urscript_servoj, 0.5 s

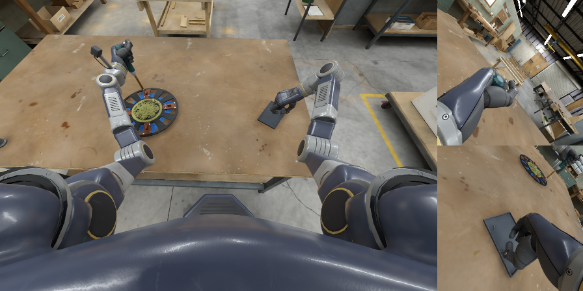R joints 25 52 -8 47 43 -108 -100, 549 -291 784, 0 0 -100, 2 100 0, 1, tips 17 35 106, 18 59 108, 6 43 74, -10 40 66, -21 39 59. L joints 19 45 10 53 71 -30 11, 766 363 972, 77 -63 -4, -63 -77 -4, 0, tips 34 -65 102, 20 -41 65, 5 -39 66, -9 -34 62, -22 -33 58. Torso joints 511. Base. Head 0 64. Camera 97 0 1351, 44 0 -90, 0 -100 0
servoj([0.4427, 0.9014, -0.1375, 0.8215, 0.7513, -1.8775, -1.7418]) # right
rq_move(253) # right
set_thumb([0.017, 0.035, 0.106]) # right
set_index([0.018, 0.059, 0.108]) # right
set_middle([0.006, 0.043, 0.074]) # right
set_ring([-0.010, 0.040, 0.066]) # right
set_little([-0.021, 0.039, 0.059]) # right
servoj([0.3339, 0.7856, 0.1682, 0.9167, 1.2350, -0.5239, 0.1938]) # left
rq_move(255) # left
set_thumb([0.034, -0.065, 0.102]) # left
set_index([0.020, -0.041, 0.065]) # left
set_middle([0.005, -0.039, 0.066]) # left
set_ring([-0.009, -0.034, 0.062]) # left
set_little([-0.022, -0.033, 0.058]) # left
set_torso([0.511])
set_base([0.000, 0.000, 0.0000])
set_head([0.0008, 1.1113])

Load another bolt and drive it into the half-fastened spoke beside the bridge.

set_thumb([0.018, 0.035, 0.106]) # right
set_index([0.018, 0.058, 0.108]) # right
servoj([0.3308, 0.7795, 0.1740, 0.9033, 1.2590, -0.5208, 0.1567]) # left
set_thumb([0.034, -0.066, 0.101]) # left
set_index([0.021, -0.046, 0.056]) # left
set_middle([0.005, -0.045, 0.055]) # left
set_ring([-0.011, -0.045, 0.055]) # left
set_little([-0.023, -0.042, 0.050]) # left
set_base([0.000, 0.000, 0.0001])
set_head([-0.0015, 1.1104])
